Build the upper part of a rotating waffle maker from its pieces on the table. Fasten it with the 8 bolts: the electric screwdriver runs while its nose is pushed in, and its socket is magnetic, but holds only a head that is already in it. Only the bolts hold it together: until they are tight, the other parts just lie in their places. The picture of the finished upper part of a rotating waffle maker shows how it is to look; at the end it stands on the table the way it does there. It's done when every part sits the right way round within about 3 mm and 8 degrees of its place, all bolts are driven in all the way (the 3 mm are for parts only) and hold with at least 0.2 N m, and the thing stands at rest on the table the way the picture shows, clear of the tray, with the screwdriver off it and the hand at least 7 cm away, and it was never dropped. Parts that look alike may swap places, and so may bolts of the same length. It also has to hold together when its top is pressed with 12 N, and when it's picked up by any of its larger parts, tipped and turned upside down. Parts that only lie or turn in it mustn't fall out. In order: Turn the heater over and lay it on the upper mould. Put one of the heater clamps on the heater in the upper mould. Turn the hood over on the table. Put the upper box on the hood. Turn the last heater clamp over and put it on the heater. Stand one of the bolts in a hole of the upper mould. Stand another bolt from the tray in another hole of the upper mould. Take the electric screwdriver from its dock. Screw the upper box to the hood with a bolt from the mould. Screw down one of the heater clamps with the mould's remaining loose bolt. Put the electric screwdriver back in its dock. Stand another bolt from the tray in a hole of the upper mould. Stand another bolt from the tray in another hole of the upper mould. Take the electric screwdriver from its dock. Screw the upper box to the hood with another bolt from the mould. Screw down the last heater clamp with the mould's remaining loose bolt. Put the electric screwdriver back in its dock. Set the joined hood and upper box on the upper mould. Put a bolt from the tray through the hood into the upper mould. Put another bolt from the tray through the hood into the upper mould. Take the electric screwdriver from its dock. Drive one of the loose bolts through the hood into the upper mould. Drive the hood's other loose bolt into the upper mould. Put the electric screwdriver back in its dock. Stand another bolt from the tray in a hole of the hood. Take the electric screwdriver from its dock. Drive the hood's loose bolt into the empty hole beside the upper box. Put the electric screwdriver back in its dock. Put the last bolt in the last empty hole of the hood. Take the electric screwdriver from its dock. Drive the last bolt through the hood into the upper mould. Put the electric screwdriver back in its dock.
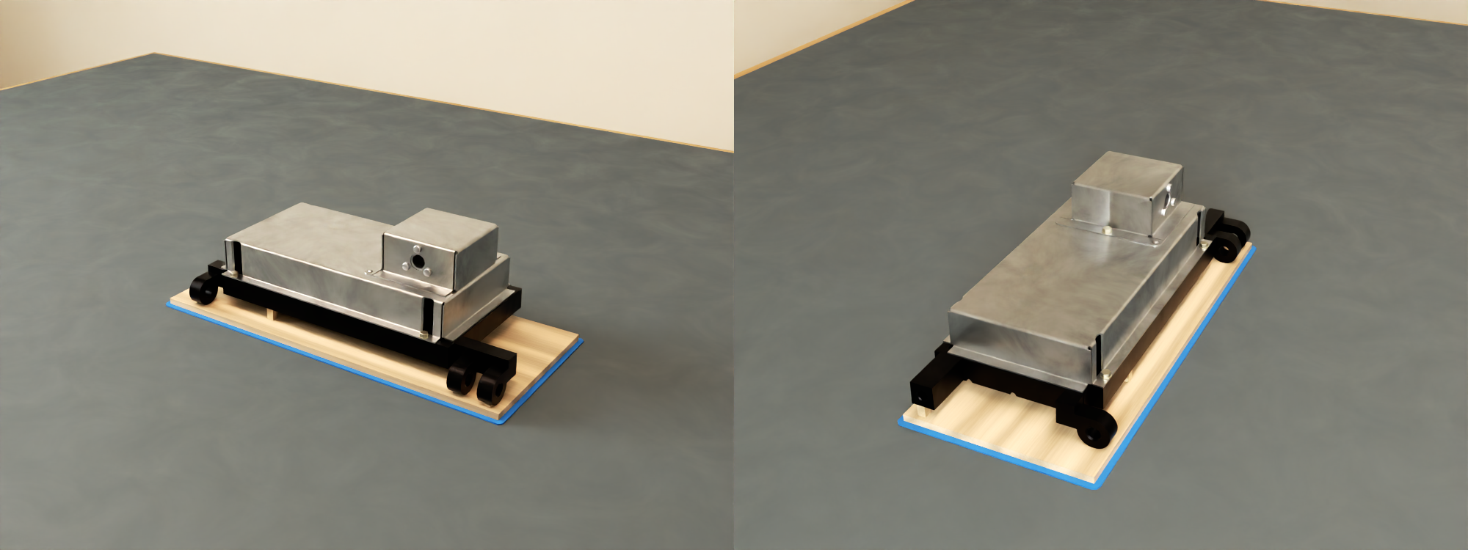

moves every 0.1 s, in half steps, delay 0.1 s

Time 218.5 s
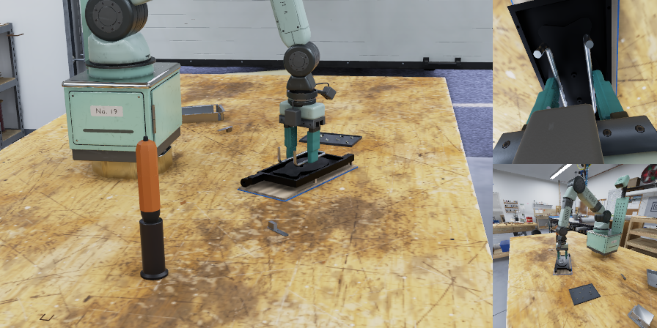C518 R530637675500600501422500563050e501503681

R500510500
R500510500
R500510500
R500508500
R498506499
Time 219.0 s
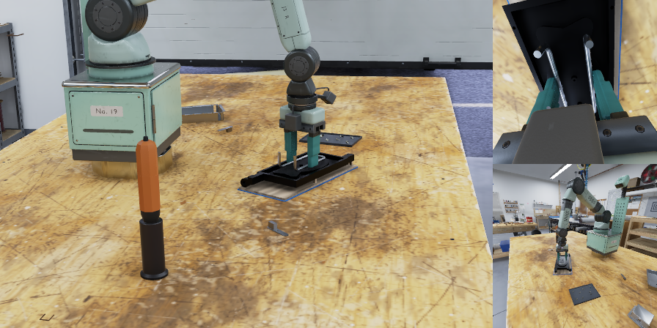C518 R530640675500600501422500563050e503505680

hold
R500502500
hold
R500500500
hold
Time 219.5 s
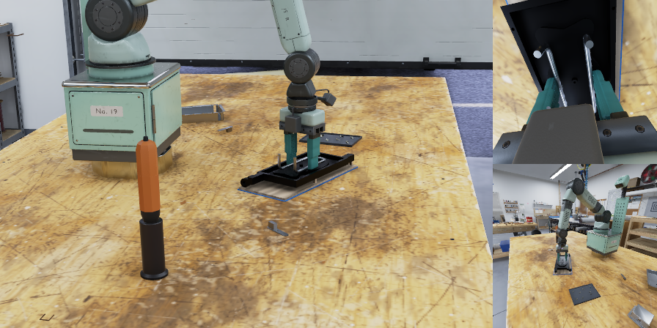C518 R530640674500600501422500563050e503505680

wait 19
R500500500500502500514
hold
hold
hold
hold
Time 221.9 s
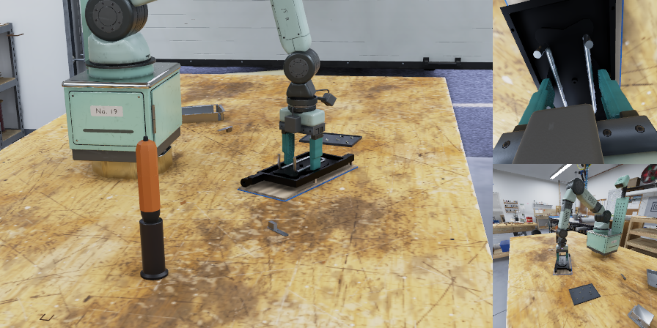C518 R530640674500600501423500563064e503505680

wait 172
R500496500
R500490497500502500500
R498480493500506500500
R496466486500516500500
R494454479500524500460
R494448469500532500460
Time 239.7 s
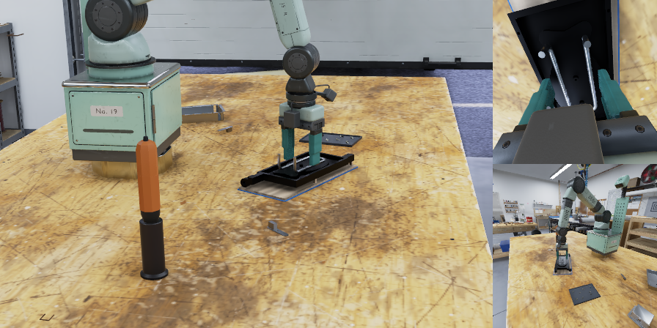C518 R530634672500600501430500571063e499500680

R492450462502536501460
R490454456502538501470
R488458451500538500500
R488464446499538502500
R485470443499538502500
